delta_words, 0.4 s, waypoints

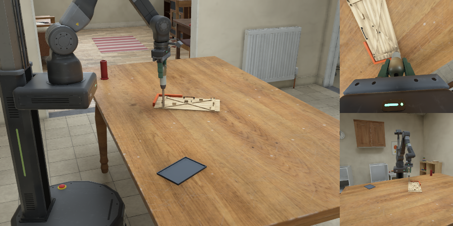R -32 489 1604, 3 100 0, -32 1 -95, 35. Base. Camera 1420, 0 39 92, 100 0 0

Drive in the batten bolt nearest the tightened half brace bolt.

R down 3 tipaway 0 close 33 B500500500
